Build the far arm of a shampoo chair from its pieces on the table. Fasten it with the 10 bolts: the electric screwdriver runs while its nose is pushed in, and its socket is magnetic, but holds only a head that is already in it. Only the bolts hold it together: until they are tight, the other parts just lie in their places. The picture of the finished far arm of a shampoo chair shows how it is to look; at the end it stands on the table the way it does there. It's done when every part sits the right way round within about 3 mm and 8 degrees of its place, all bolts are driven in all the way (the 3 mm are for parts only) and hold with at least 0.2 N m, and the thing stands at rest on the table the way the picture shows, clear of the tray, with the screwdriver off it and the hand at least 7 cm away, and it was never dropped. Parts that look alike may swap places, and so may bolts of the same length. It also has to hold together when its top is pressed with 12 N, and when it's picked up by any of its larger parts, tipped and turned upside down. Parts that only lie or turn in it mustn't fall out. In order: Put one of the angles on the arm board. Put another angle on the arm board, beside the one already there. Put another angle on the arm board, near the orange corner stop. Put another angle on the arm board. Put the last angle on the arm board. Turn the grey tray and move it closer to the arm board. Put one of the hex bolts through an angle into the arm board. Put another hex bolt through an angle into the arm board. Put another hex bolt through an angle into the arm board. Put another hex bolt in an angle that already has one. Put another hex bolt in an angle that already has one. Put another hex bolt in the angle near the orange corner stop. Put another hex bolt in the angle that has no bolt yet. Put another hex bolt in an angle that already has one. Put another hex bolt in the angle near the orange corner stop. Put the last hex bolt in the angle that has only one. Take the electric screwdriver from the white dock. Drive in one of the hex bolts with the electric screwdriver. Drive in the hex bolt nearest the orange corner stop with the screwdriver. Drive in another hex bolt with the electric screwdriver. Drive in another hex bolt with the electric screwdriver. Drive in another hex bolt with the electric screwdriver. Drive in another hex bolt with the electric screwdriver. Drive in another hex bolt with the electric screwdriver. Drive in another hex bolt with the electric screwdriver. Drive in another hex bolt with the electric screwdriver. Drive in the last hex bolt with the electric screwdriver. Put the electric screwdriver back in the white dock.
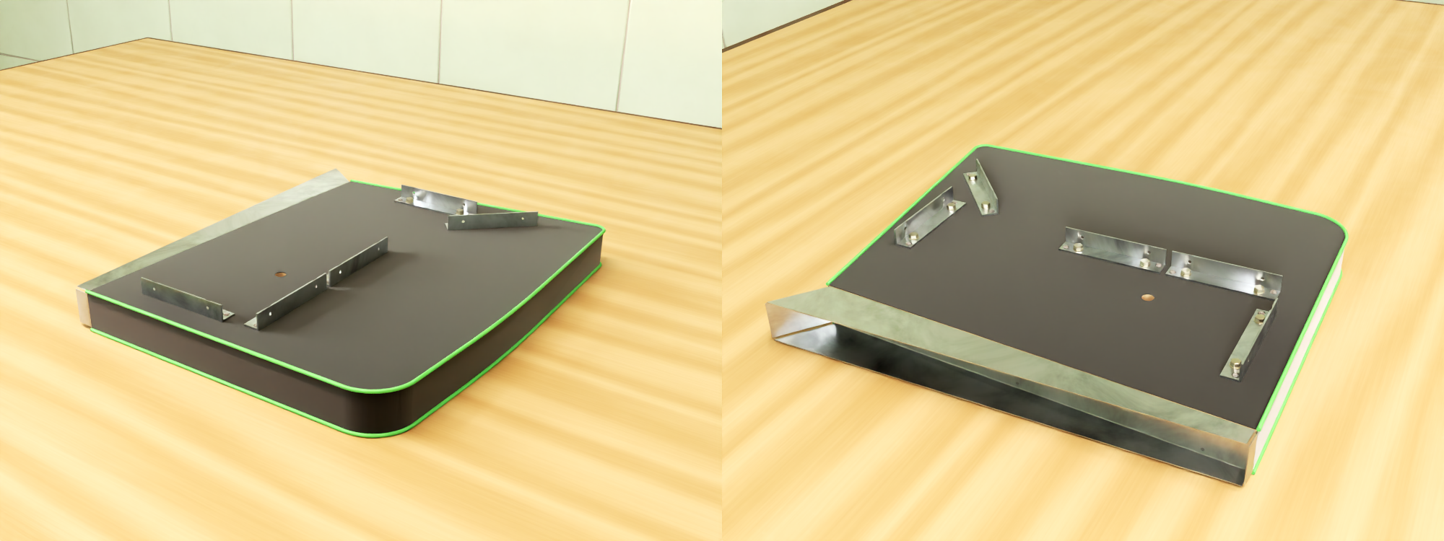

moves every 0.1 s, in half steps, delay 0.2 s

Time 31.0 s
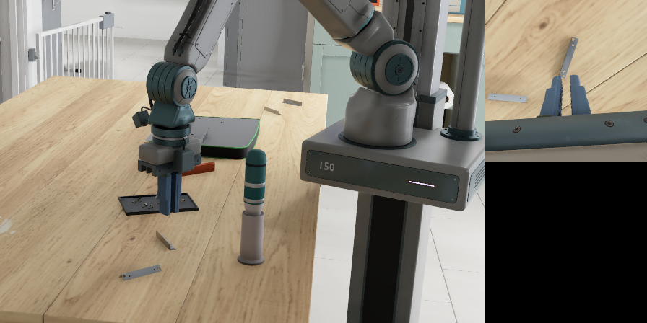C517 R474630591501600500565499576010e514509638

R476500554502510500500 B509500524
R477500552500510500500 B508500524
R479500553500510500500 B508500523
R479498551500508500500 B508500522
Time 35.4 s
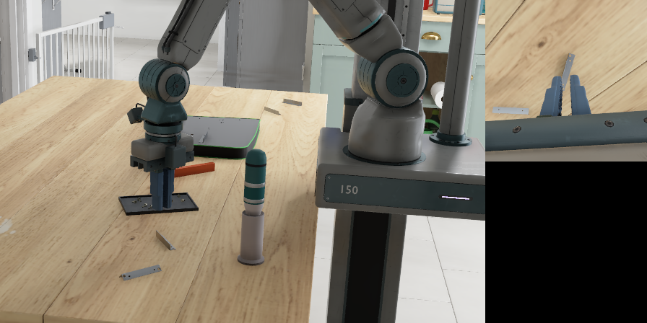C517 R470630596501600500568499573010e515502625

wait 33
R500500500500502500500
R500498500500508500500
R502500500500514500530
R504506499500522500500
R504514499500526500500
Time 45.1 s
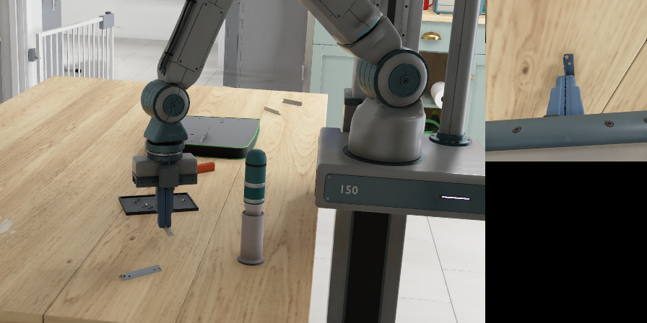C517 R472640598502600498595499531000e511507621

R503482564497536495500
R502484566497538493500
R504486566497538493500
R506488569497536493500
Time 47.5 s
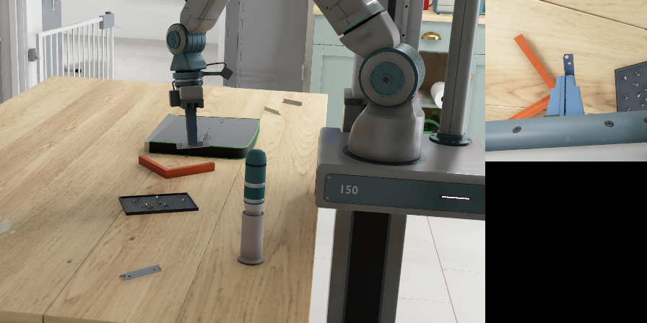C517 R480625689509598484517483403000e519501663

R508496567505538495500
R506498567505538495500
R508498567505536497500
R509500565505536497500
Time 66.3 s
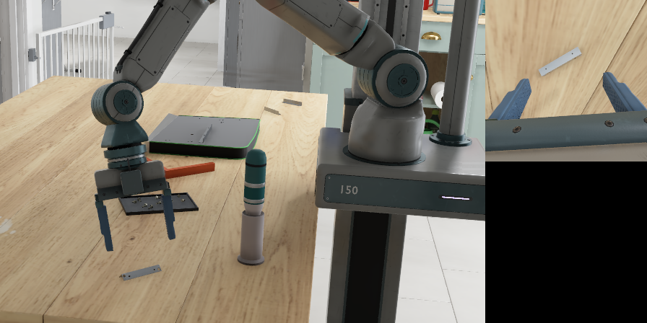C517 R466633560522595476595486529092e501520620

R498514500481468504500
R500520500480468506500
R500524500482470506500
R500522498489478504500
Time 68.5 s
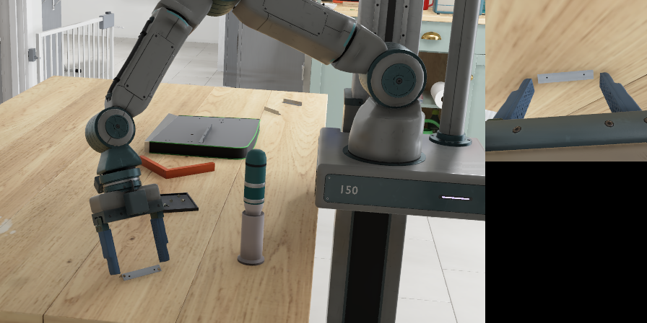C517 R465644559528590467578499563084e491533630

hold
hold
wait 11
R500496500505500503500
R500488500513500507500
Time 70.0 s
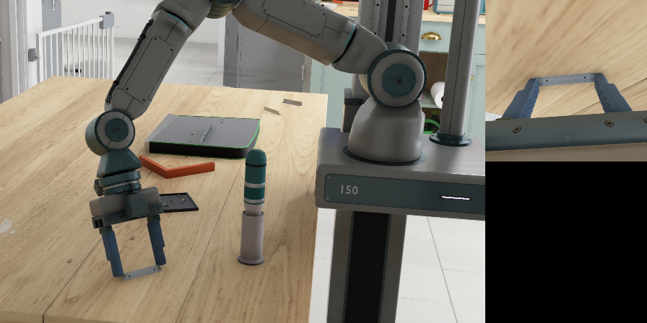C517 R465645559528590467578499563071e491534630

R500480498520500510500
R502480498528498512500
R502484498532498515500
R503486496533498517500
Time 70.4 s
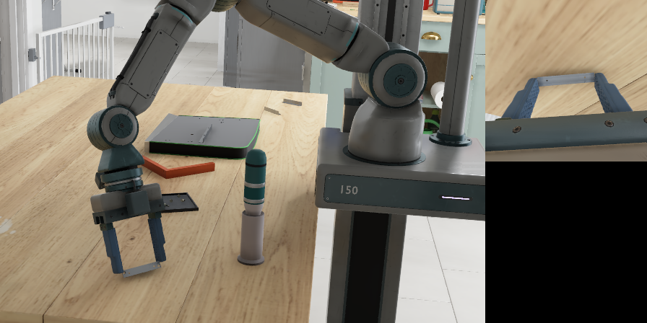C517 R465643559524594474578498563071e494529624

R500488498533498519500
R500490498530496521500
R502494498530496521500
R503494496530496521500
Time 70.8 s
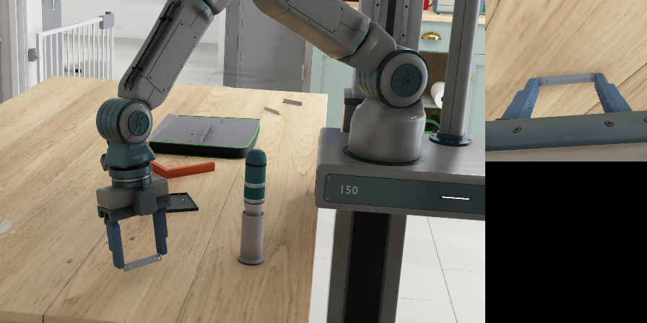C517 R465639559512599497577492563071e503522608

R503496496530498523500
R501498496530498523500
R503500496528496522500
R503502496528496524500
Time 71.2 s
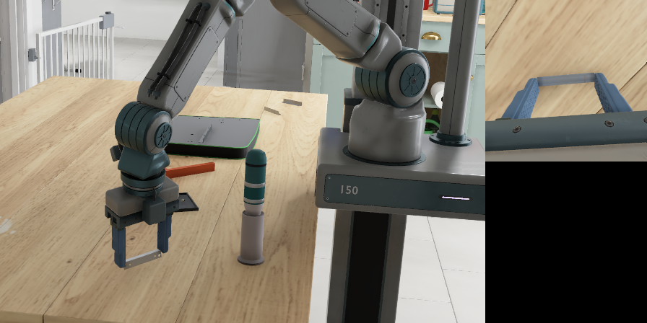C517 R466638558499599517577490563071e512521594

R504502499527498526500
R503504496527498526500
R502506498527498526500
R500508498527498526500
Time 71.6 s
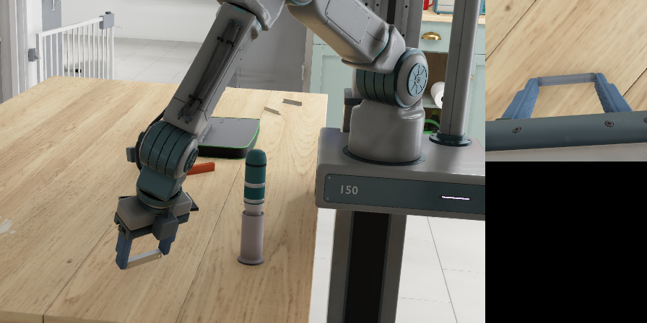C517 R467637557479590538578492563071e521523580

R502508498525498526500
R502510498525500526500
R502512498525500526500
R503516496525498526500
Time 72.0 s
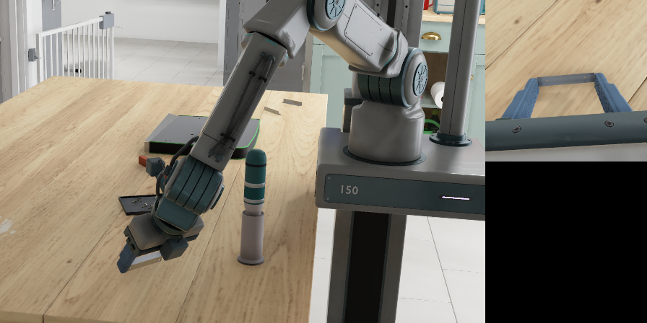C517 R467639557462575554578494562071e530531568

R503514496518498520500
R502512498510500512500
R500508500
hold
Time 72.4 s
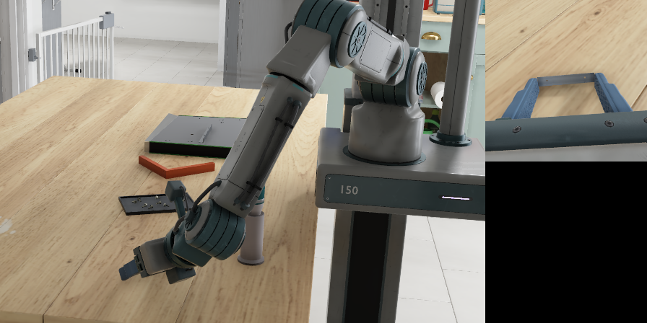C517 R468642556450557565578498562071e537543559

hold
hold
hold
R500500500500500500515
hold
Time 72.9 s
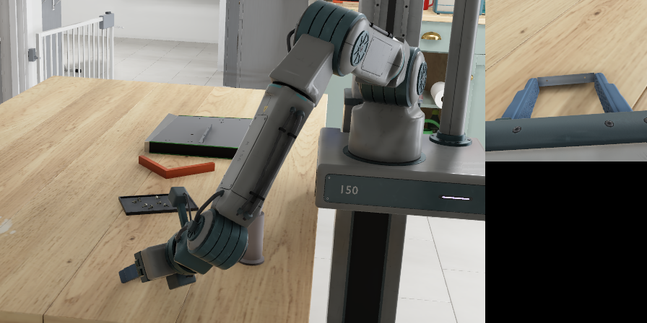C517 R468643556449555566579499562071e537545558

hold
hold
R500498502
R500494502
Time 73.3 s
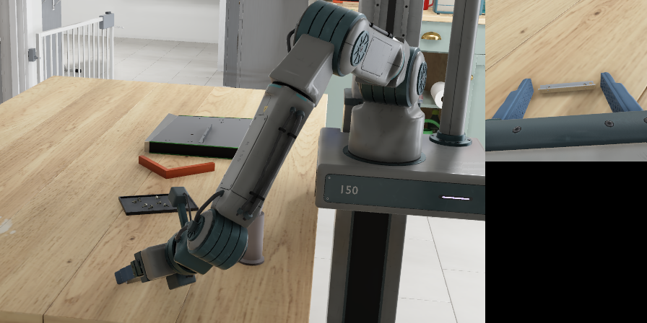C517 R468643556449555566579499562086e537545558

R500488500
R500480500
R500478500
hold
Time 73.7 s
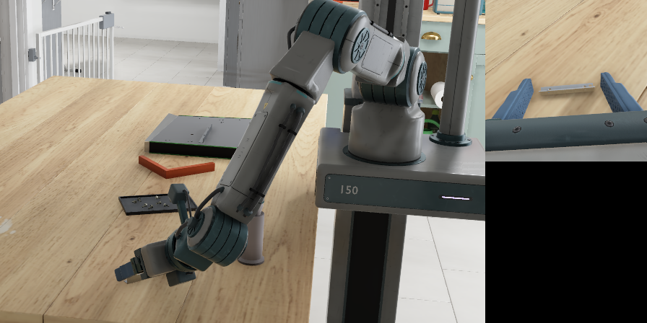C517 R468641556449555566579499562086e538544558

hold
hold
hold
Re507502495
hold
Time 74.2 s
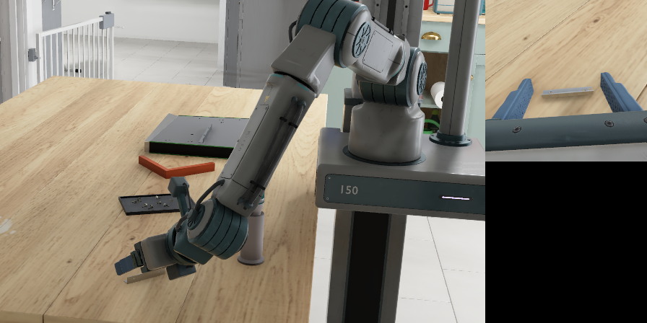C517 R468639556449555566579499562086e538542558

hold
hold
hold
hold
hold
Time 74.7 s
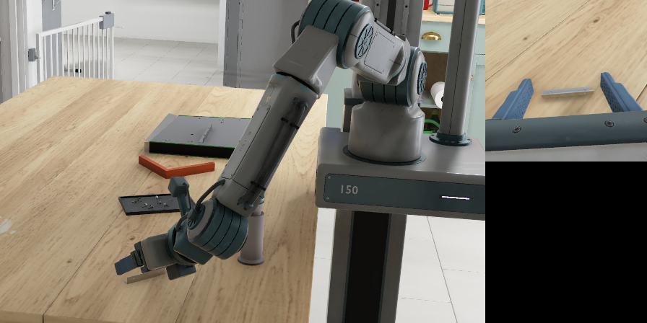C517 R468639556449555566579499562086e539542558

R500498500
R502492500496506499500
R502486500490514500500
R500484500483522503500
R500486500479528504460
R502490500477530503460
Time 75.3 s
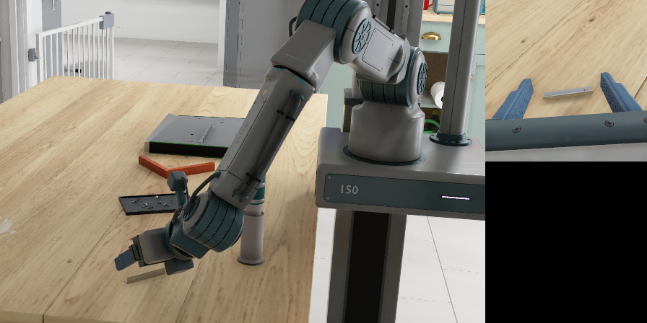C517 R468637556454558567583502556086e538540559

R502492500477530503469
R502492502477530501500
R500492502477530501500
R500492500477530503500
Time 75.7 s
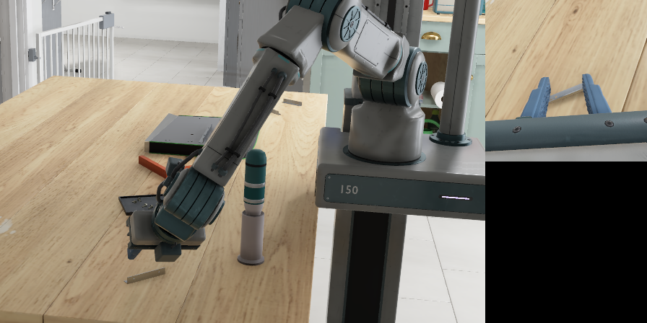C517 R468635556466568565593512536040e534536563

R500494500477530503500
R502496502477530501500
R502496502477530501500
R502496500477530503500
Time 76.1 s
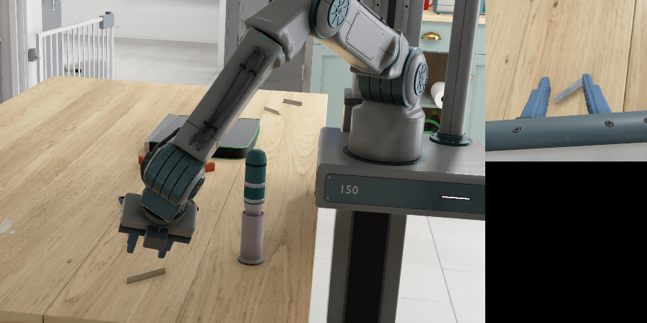C517 R469634556479579558598518511040e530532567

R502498500477530503500
R502498502477530501500
R502500502477530501500
R500500500477530503500
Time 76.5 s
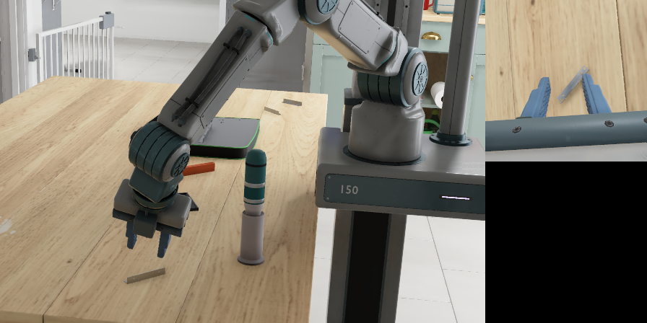C517 R469633557489587547597520486040e527528572

R502500500477530503500
R502500502477530503500
R502502502477530501500
R500502500477530501500
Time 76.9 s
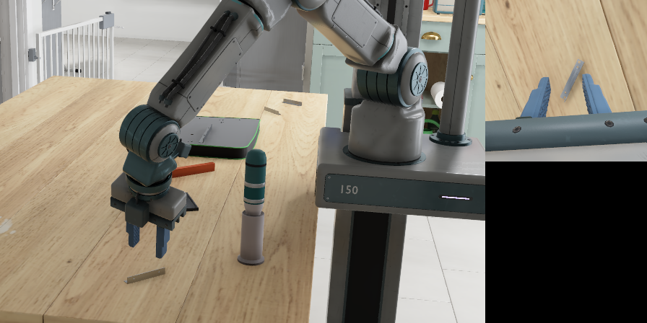C517 R469633557496594533591517461040e524523577

R500504500477530503500
R502506500477530503500
R502508502477530503500
R500510500477530503500
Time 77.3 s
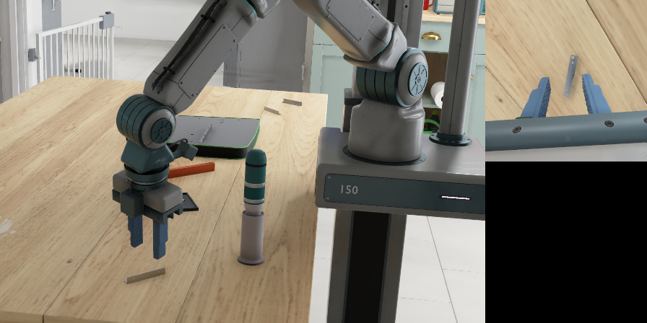C517 R470634557500598519581512442040e522519583

R500512500477528501500
R502510500485518501500
R500510502494508501500
hold
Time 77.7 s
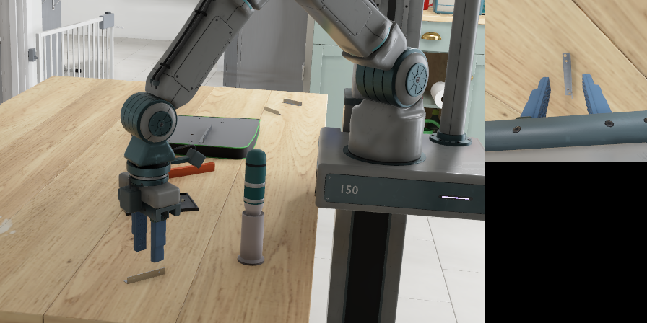C517 R470637557500600501564501423040e520516589

hold
hold
hold
hold
hold
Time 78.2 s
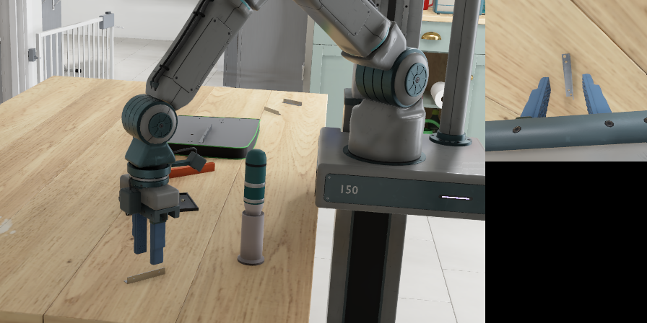C517 R470638557500600499563500422040e519516590

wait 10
R500502500500500500472
R500512492
R498524481
R497530483
R497526493
R500518500
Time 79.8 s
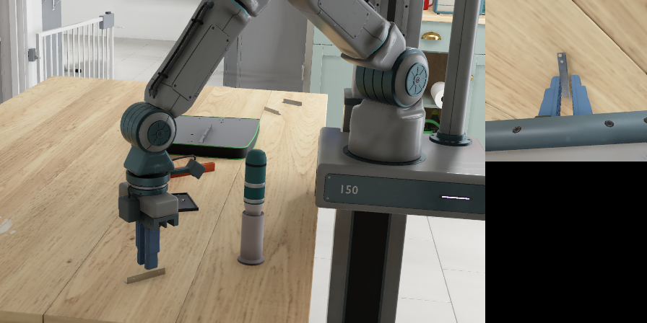C517 R470640556500600500563500422012e518518588

R500510500500500500488
hold
hold
hold
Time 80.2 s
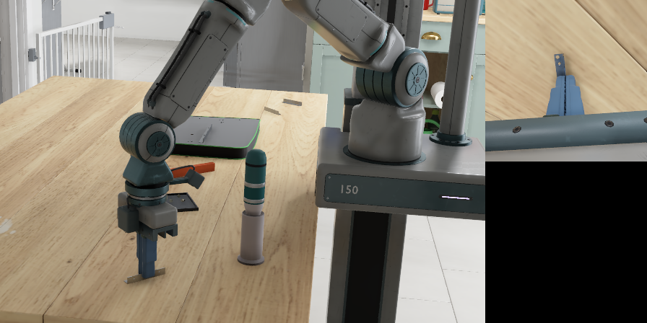C517 R470644555500600500563500422000e517521587

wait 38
R500500502
R499486512500504498500
R499470526503510496500
R494460556503518495500
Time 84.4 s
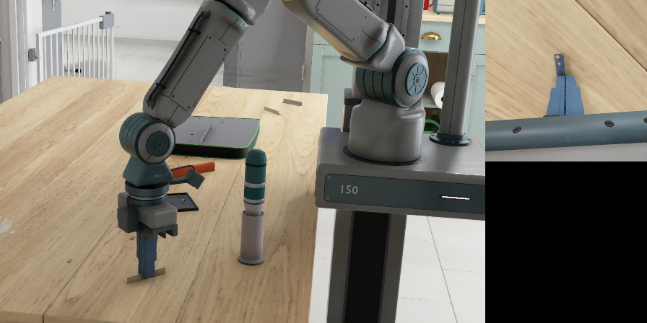C517 R470644555500600500563500422000e517521587

R492460584506524493500
R489464602506524493500
R491470602506522493500
R491476602505520495500
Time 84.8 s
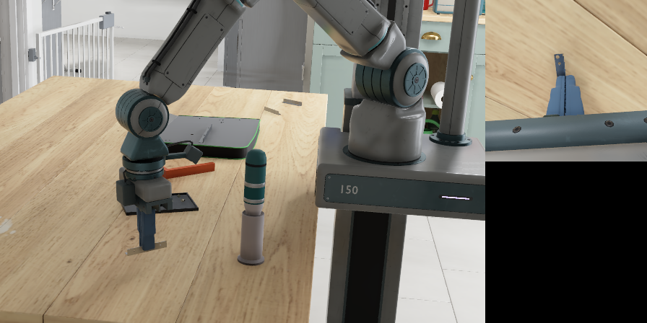C517 R468636569504600502551500414000e518515593

R491478600505518495500
R491482600505516495500
R491486602505516497500
R493490603503514496500
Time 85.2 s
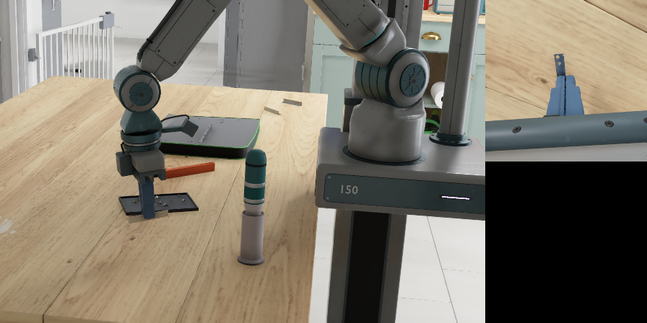C517 R466631590509600505538501408000e517509603

R492490605502514498500
R494490607504514499500
R494488605504512499500
R496490605502512498500
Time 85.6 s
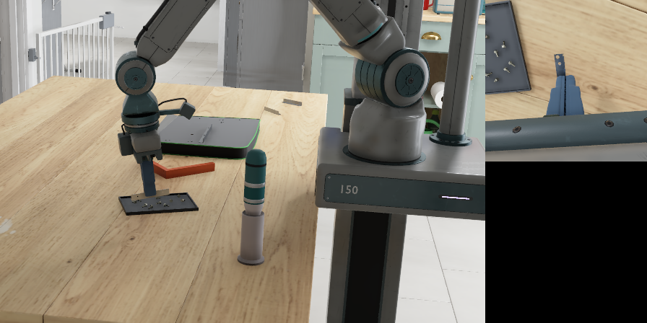C517 R465628613511599506528503404000e515506613

R496490605502512498500
R498492606502512500500
R499492604502510500500
R500494604502510500500
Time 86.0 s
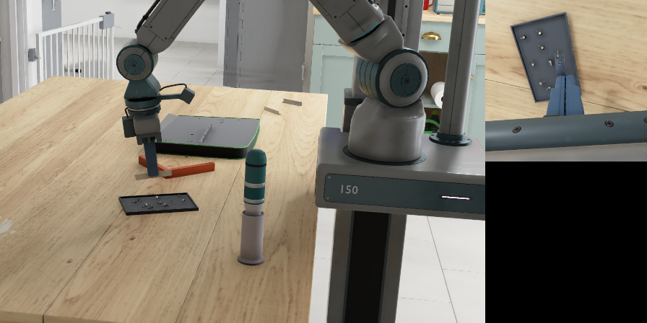C517 R464626633512599506520504402000e514504622

R500494604502510502500
R501494602502510502500
R499494600502508502500
R499496600502508502500
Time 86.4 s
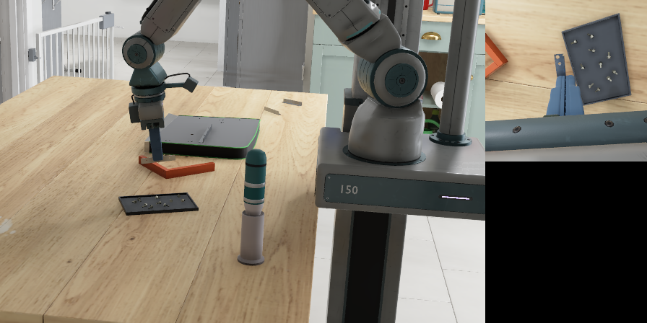C517 R464625655512599506512505401000e512503633

R503498603499508504500
R505500603499508504500
R505502603499508504500
R507502602499508504500
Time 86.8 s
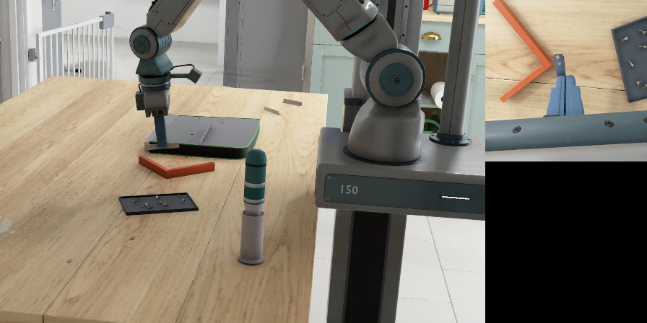C517 R464624680510599505505505400000e511504644

R509500604499508506500
R509502604499506506500
R507506602499506506500
R507508602499506506500
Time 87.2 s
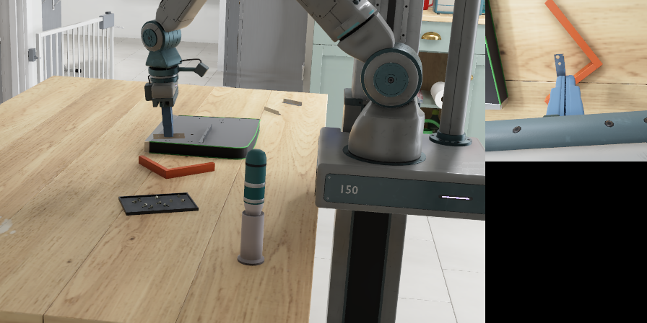C517 R466625702507600504499504400000e510507657

R505510601499506506500
R508518600496508507500
R509528594496508509500
R507528563496506507500
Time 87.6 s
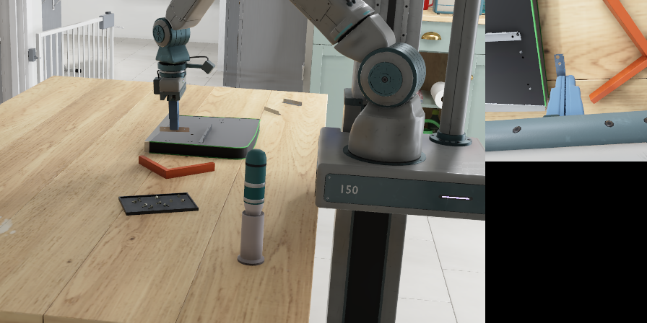C517 R467627724503600502495502400000e510513671

R503524525
R500514502
hold
hold
